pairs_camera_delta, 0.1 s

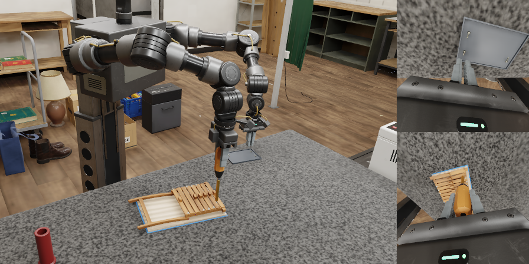R 72 93 1208, -8 90 43, 36 43 -83, 31. L 239 52 1702, -6 90 44, -93 11 -35, 7. Base. Camera 829, 5 -90 -44

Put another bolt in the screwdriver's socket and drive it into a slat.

R: position x=+0 y=-2 z=+0 grip=-31 | L: position x=-1 y=+4 z=+1 rotation rx=+0.0 ry=+0.1 rz=-0.1 grip=+2 | base forward=+0 left=+0 turn_left=+0.0
